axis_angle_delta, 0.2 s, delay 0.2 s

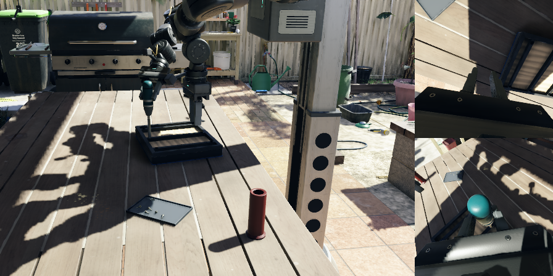R 519 50 197, 28 72 -63, 93 -36 -1, 36. L 368 281 181, 0 0 -100, 25 -97 0, 28. Base. Camera 453 1439 543, -10 -93 -34, -99 10 2

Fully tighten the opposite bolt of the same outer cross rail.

right position: 0.0 0.0 0.8; gripper: 0.0
left position: 0.0 0.0 0.0
base: 0.0 0.0 0.0
